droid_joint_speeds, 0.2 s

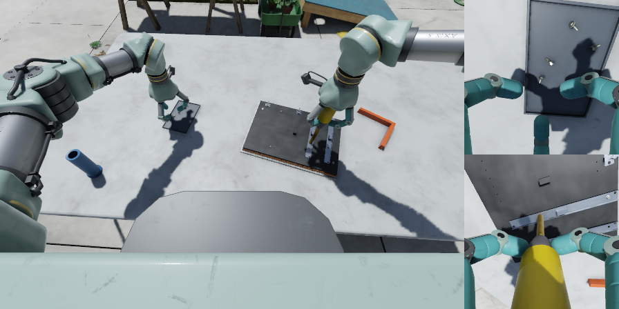R joints 102 47 -114 104 -112 88 -85, 489 -269 892, 0 -2 -100, 41 -91 2, 28, tips 0 -24 131, 20 8 131, -17 12 131. L joints 79 27 -94 60 -122 92 -64, 617 225 794, 0 0 -100, 32 -95 0, 44, tips 0 30 133, 26 -15 133, -26 -15 133. Torso joints 337. Base. Head 0 59. Camera 94 0 1357, 52 0 -85, 0 -100 0

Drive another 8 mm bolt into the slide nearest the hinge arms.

[0.00, 0.00, 0.00, 0.00, 0.00, 0.00, 0.00, 0.91, 0.000, 0.000, 0.000, 0.000, 0.000, 0.000, -0.003, -0.005, 0.001, 0.00, 0.00, 0.00, 0.00, 0.00, 0.00, 0.00, 0.69, 0.000, 0.000, 0.000, 0.000, 0.000, 0.000, 0.000, 0.000, 0.000, 0.000, 0.000, 0.000, 0.00, 0.00, 0.00]
